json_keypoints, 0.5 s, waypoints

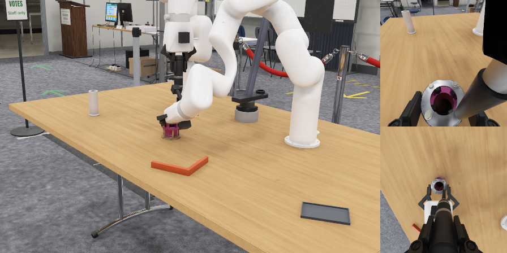R 391 17 272, 0 0 -100, -96 28 0, 32. L 408 6 70, -23 -83 -50, -96 27 0, 67. Camera 1348 1200 510, -62 -73 -29, -76 65 2
{"right": {"points": [391.1, 16.4, 392.2, 415.8, 9.4, 272.2, 366.1, 23.7, 272.3]}, "left": {"points": [435.5, 106.2, 130.0, 365.5, 18.0, 69.9, 449.6, -5.5, 69.8]}}

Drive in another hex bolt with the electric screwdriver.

{"right": {"points": [391.0, 15.5, 386.3, 400.6, 13.2, 266.3, 381.4, 18.7, 266.3]}, "left": {"points": [434.8, 105.9, 129.8, 373.6, 15.3, 69.3, 440.8, -3.4, 69.5]}}
